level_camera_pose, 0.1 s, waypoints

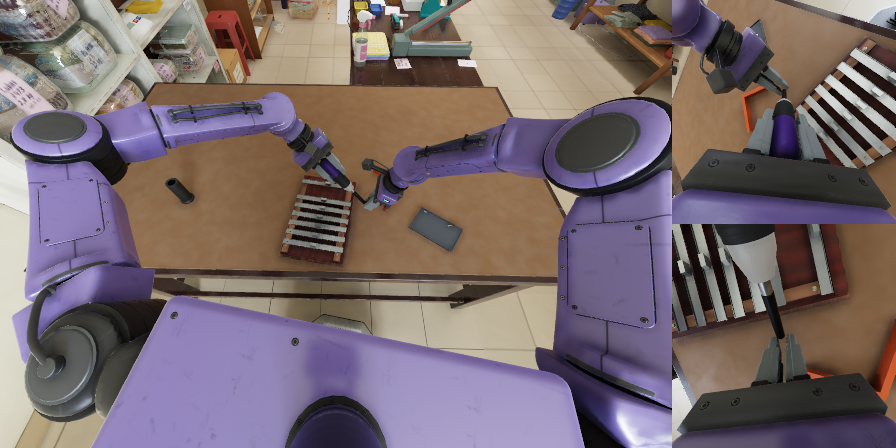R 108 606 404, -37 92 9, 24 0 97, 11. L 0 494 429, 62 77 -13, -76 54 -38, 31. Base. Camera 663, 0 88 48, 100 0 0
R527652351463592509524500597011 L500623357562577487424554462031 B500500500

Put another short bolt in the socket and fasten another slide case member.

R528653350463592509523500597011 L498621357562577487424554463021
